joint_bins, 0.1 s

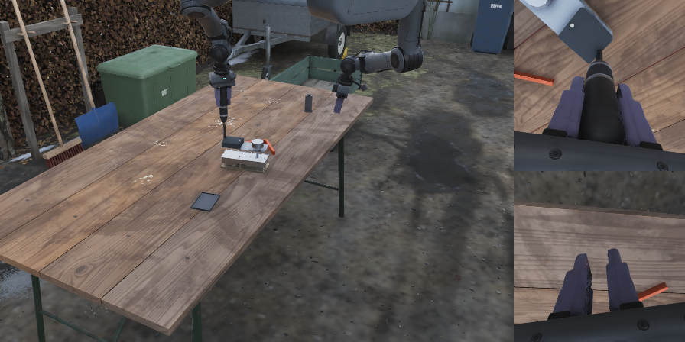R joints -1 8 10 77 -45 -65 -16, 413 -288 183, 11 14 -98, -77 64 0, 20. L joints 68 33 -104 74 -60 -11 120, 493 238 284, 0 0 -100, 18 98 0, 33. Torso joints 754. Base. Camera -1180 1005 975, 77 -42 -48, -48 -88 0

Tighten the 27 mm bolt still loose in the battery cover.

128 128 128 128 128 128 128 54 128 128 128 128 128 128 128 1 128 128 128 128
